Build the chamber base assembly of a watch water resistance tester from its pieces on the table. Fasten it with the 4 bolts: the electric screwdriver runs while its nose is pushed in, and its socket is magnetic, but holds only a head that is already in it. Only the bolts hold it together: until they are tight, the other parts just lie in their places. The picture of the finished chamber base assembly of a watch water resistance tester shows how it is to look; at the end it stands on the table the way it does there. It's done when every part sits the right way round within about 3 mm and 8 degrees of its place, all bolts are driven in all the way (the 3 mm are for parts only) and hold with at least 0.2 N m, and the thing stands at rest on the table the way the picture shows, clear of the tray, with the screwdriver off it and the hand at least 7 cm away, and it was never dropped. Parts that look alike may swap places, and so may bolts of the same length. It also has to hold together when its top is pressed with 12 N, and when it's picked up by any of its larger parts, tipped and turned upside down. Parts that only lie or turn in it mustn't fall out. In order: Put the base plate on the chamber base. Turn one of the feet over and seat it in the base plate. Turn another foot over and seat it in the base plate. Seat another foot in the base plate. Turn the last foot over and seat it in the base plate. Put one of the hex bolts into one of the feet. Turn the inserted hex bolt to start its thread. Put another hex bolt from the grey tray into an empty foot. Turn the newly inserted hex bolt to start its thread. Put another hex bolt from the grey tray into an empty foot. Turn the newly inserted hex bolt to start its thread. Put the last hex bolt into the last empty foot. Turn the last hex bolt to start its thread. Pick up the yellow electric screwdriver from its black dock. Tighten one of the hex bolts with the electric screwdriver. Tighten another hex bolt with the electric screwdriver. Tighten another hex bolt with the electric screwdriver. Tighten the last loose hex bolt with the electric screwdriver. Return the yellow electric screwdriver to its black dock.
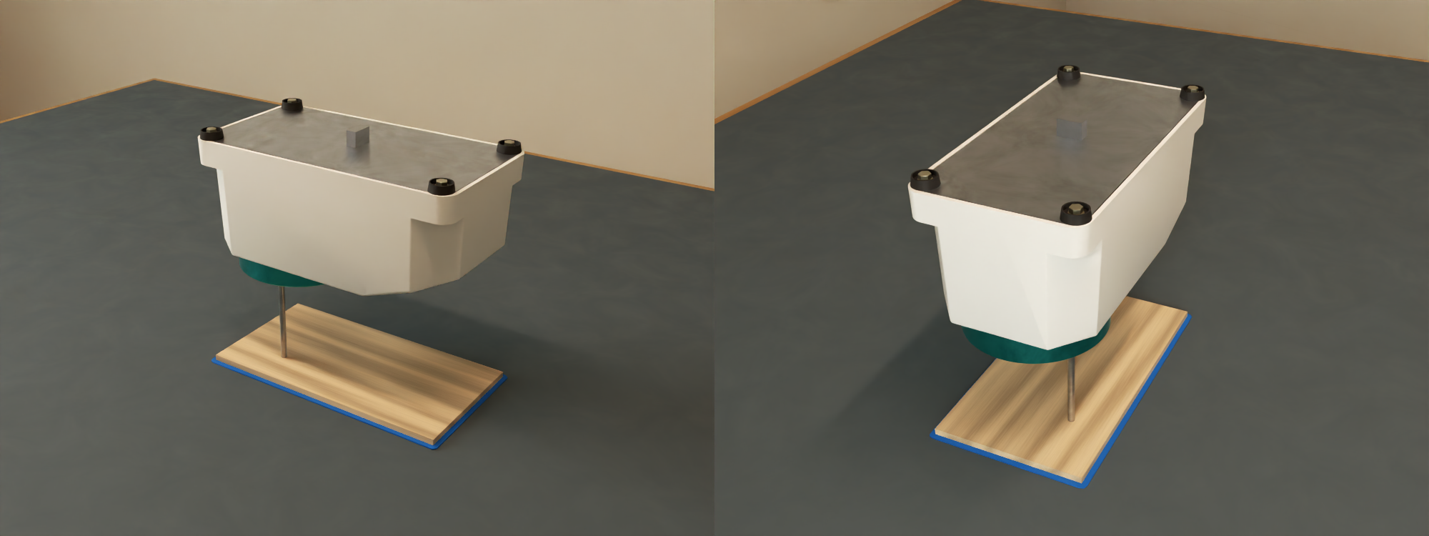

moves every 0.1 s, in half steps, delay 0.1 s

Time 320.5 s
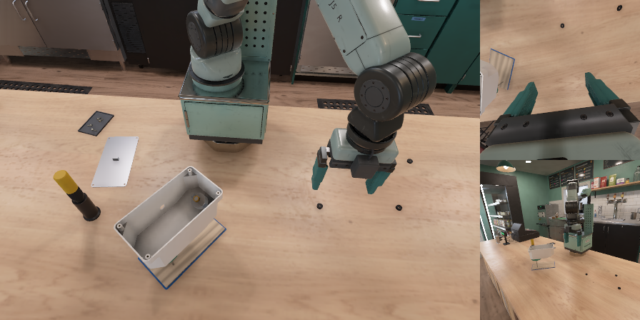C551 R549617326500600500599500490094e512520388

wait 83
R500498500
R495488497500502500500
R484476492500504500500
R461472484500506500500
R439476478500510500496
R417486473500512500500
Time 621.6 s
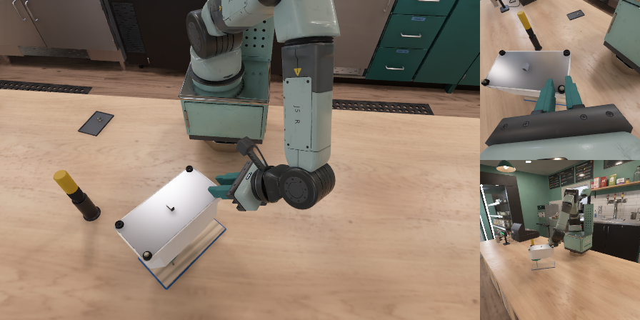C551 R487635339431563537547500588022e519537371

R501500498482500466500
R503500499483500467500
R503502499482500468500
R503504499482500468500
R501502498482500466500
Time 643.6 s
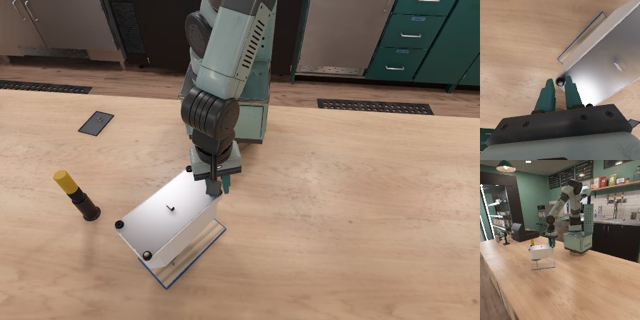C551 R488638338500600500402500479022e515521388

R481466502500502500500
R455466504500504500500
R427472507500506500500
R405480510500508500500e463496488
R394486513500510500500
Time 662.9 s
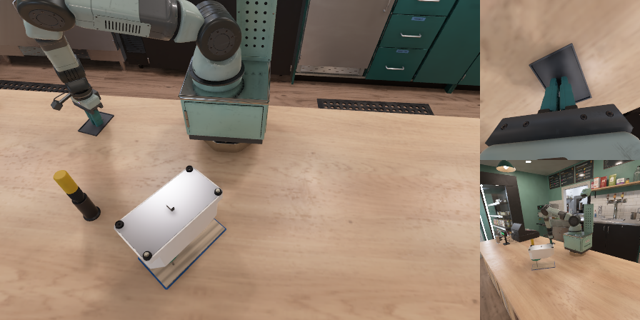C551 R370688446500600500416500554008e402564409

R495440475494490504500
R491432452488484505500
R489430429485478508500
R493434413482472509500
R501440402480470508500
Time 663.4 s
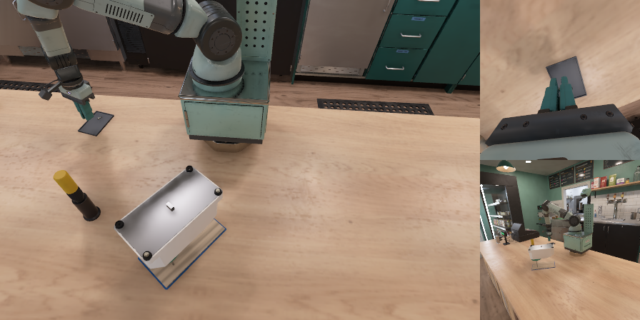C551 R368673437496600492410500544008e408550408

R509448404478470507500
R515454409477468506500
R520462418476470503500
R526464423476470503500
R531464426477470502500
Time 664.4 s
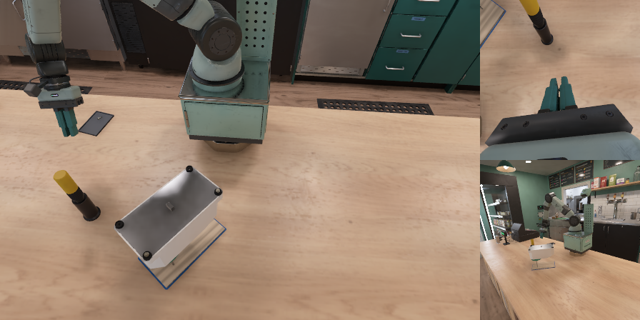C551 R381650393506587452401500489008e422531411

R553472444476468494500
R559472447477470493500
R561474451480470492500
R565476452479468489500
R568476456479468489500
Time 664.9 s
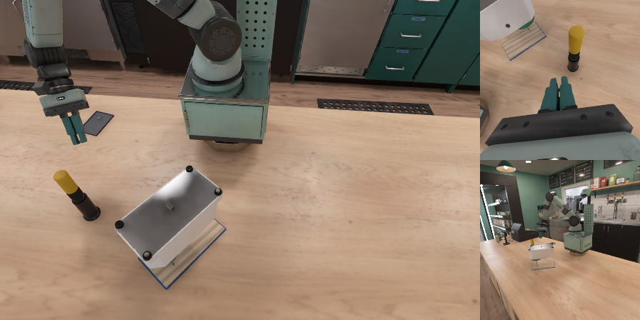C551 R397642378526575439408500461008e424529412

R568478459480470487500
R569478461480470487500
R571478467482470486500
R575476469483470485500
R578476471484468483500
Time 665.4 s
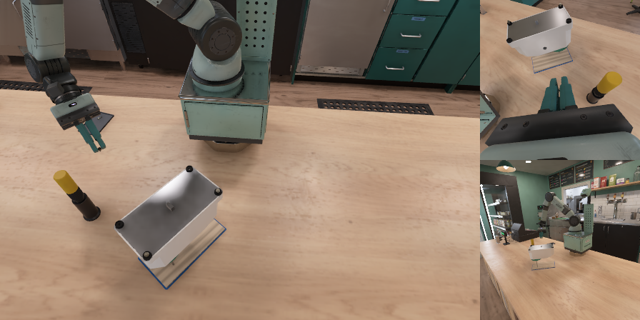C551 R415636367551559438423500436008e424530410

R580478471484468483500
R586480472485468481500
R592482473486470479500
R600482475488470480500
R604484477489470481500
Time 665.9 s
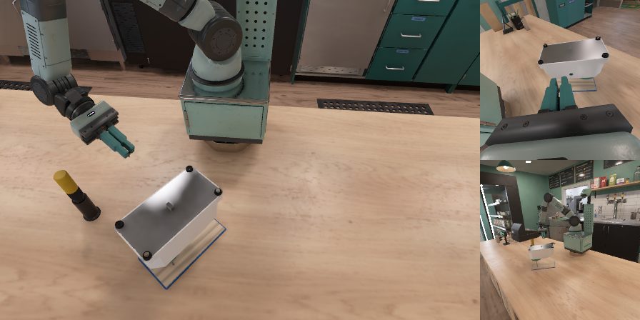C551 R438630360576540449445501417008e424532404

R608486479489470481500
R603490483491474482500
R596498489495478484500
R573510495497486489500
R541520499498492495500
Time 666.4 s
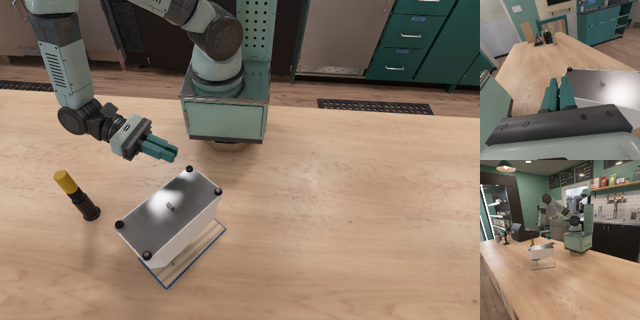C551 R463627355591524467466500406008e426536394

R517524498499496497500
hold
R500504500
hold
hold
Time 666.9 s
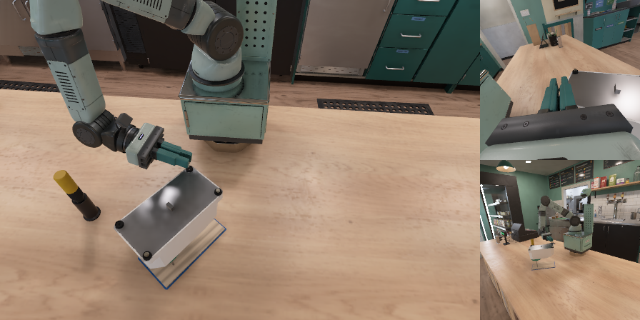C551 R471631355594519472471501404008e424541390

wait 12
R500502500
R500506500
R502510501
R502510501
R500508500
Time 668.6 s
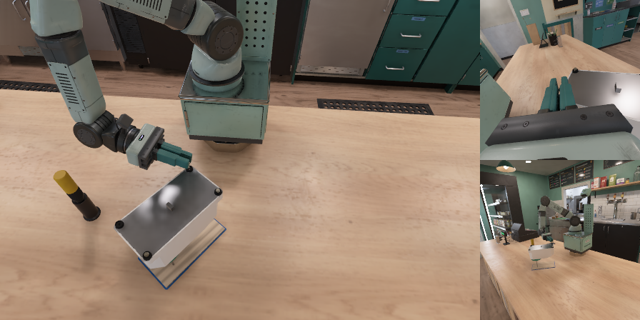C551 R471632355594520472471501404008e424542390

hold
R500502500
hold
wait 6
R500502500
hold
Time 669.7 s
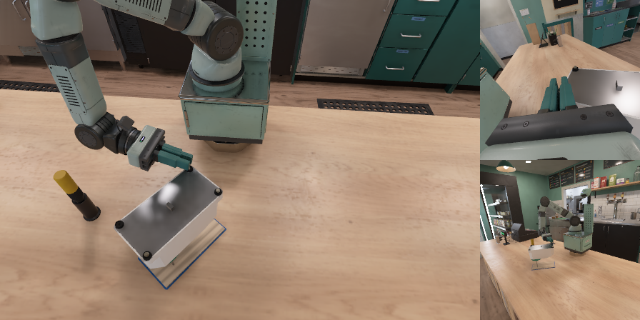C551 R471633355594520472471501404008e423542389

R500502500
R500502500
R500504500
hold
hold
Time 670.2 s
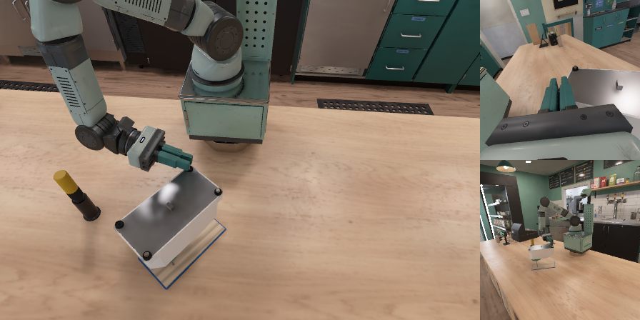C551 R471634355594519472471501404008e423543389

R500502500499500502500
hold
hold
hold
hold
hold
hold
R500504500
hold
R500502500
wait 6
Re506500492
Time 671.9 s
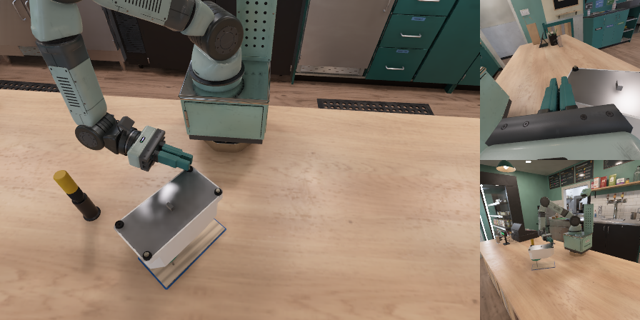C551 R471634355594519472471500404008e423543389

hold
hold
hold
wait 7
R501500498
R503500499
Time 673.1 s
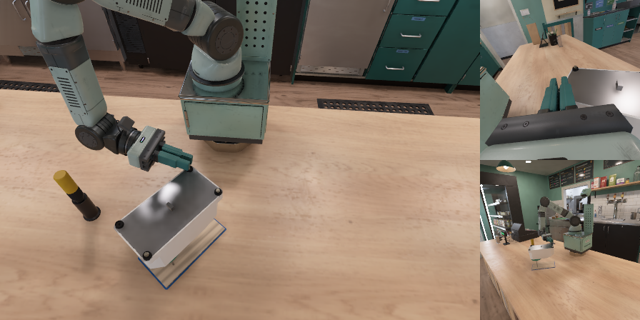C551 R471634355594519472471500404008e424543388

hold
R501500503
hold
R498500504
hold
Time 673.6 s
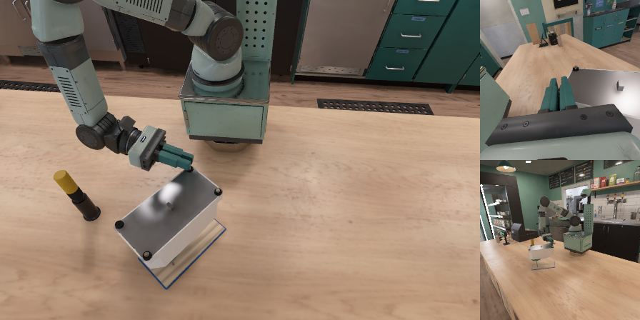C551 R472634355594520472471500404008e424543388

R497502501
R496502498
R497500496
hold
R501500498
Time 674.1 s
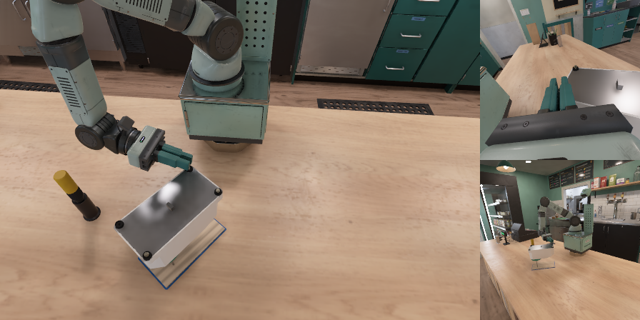C551 R471634355594519472471500404008e424543388

hold
R502500501
R504502502
hold
R499502502
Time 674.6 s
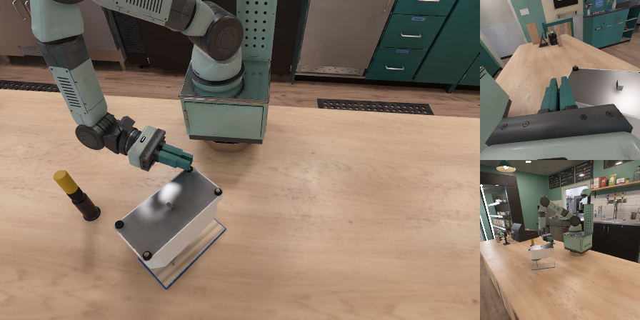C551 R471634355594520471471500404008e424543388

hold
R500500500
hold
R501500498
R500502500
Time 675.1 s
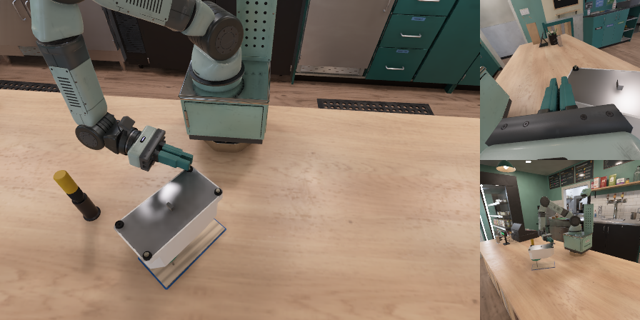C551 R471634355594520472471500404008e424543388

R500504500
hold
R500504500
hold
R500502500
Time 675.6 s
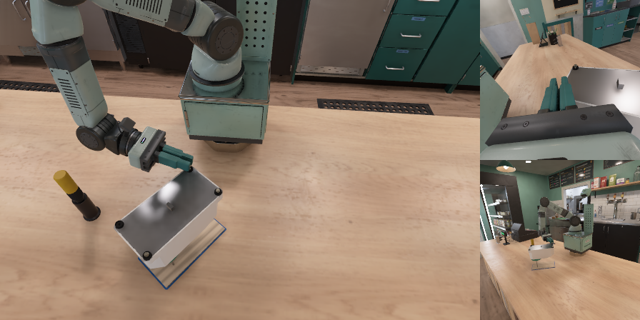C551 R471635355594520472471500404008e423543388

R500502500
R500504500
R500504500
R500504500
hold
R500502500
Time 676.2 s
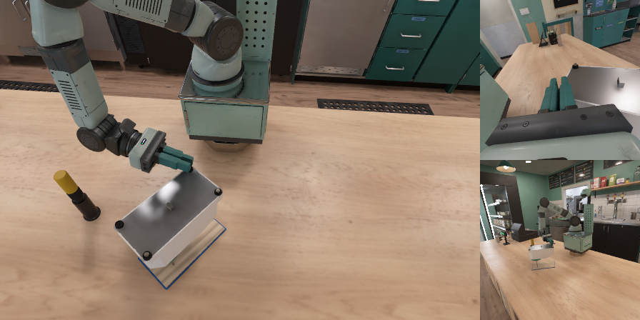C551 R471636355594520472471500404008e423544387

R500504500
hold
hold
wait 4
Re506500492
hold
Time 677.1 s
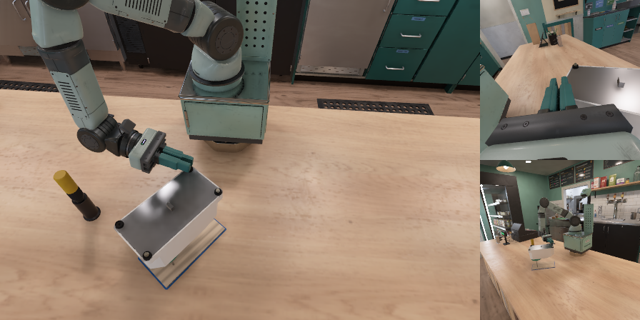C551 R471636355594519472471500404008e423545387

hold
hold
R500504500502500501515
R500504500502500501514
hold
hold
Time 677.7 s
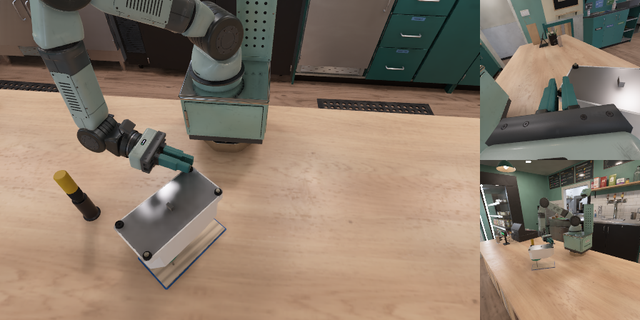C551 R471636355594519472471501404021e423545386

R500500500500500504500
R500498500502500510500
R501498498506500519500
R501498498509500527500
R503498499510500532500
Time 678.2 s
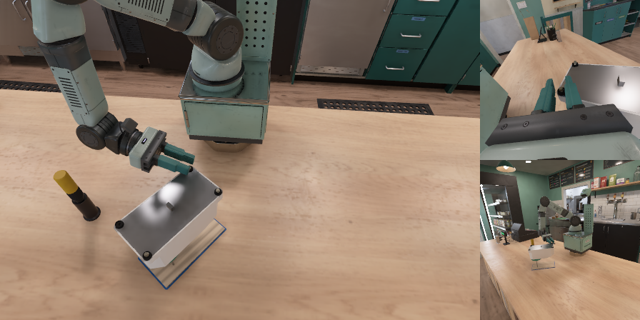C551 R471636355592527472471500404022e427541387

R502500501509500534500
R500500500510500537500
R498498499510500537500
R498498499511500535500
R498500499511500535500
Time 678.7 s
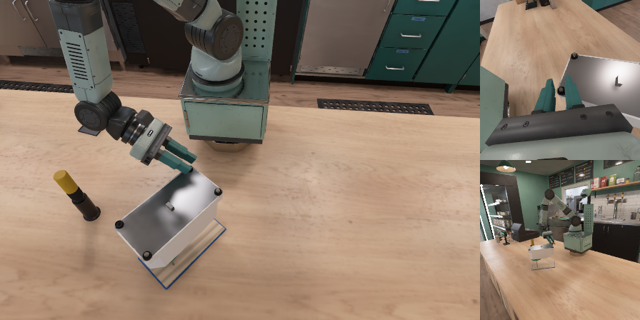C551 R472636355579557476471500404022e442526390

R497500501511498535500
R496500503510498537500
R496502503510500537500
R496502500511500535500
R497502501513500536500
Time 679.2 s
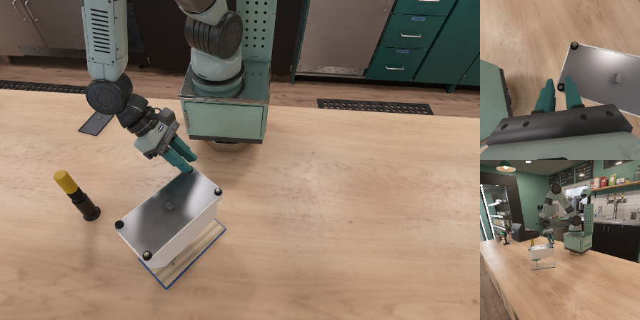C551 R471636355556581483471500404022e459515395

R497504501511500535500
R497504501510500537500
R497504501510500537500
R497504501511500535500
R497506501511500535500
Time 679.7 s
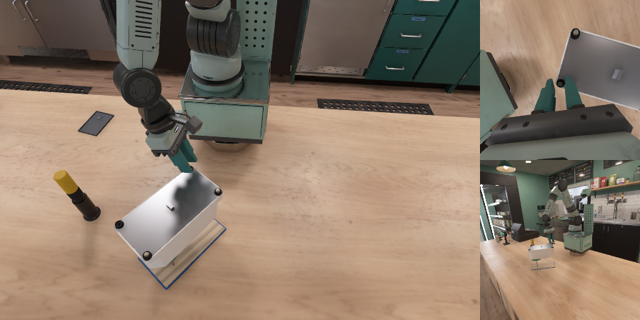C551 R470637355529595491471500404022e473511398

R498504499509500531500
R501504498507500526500
R501502498504490518500
R500502500503468508500
R499502502501442503500
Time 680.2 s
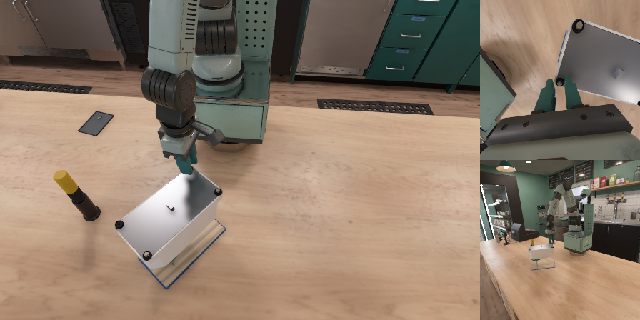C551 R470638355501600500474500403022e485510396

R500500500500418500500
R500500500500404500500
R500500500500396500500
R500500500500396500500
R500500500500398500500
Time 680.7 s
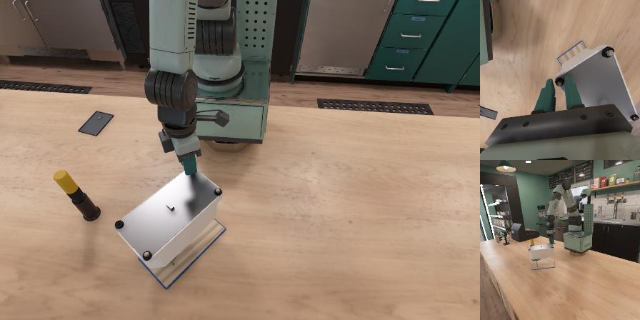C551 R470638355500600500547500412022e481510397

R500500500500398500500
R502500501500396500500
R502500501500398500500
R500500500502398501500
R499500502502398501500
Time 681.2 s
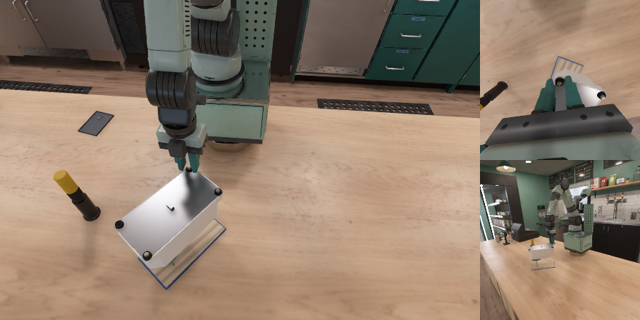C551 R470638355500600500599500489022e475510398

R500500500500398500500
R500500500500398500500
R500500500500400500500
R500500500500406500500
R500500500500418500500
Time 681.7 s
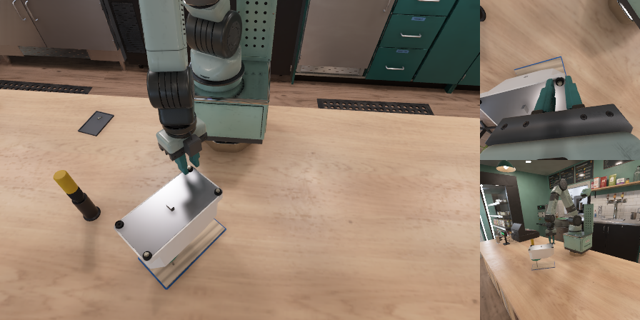C551 R470638355500600500567500574022e470511399

R500500500500440500500
R500500500500472500500
hold
R500500500500500500500
hold
